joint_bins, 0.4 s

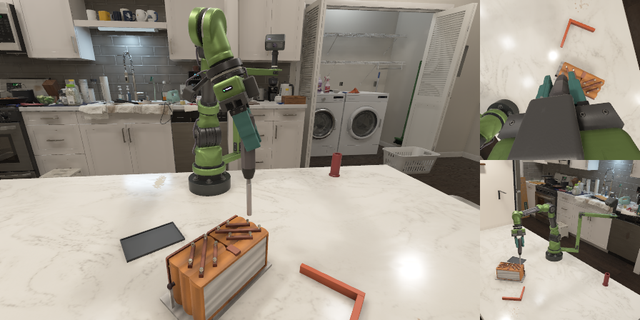R joints 26 13 -20 85 -1 92 -109, 372 -231 301, 34 18 -92, 52 -85 3, 33. Camera 634 -599 417, -59 74 -33, 78 62 0

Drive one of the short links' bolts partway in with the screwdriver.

122 112 123 154 141 92 170 62
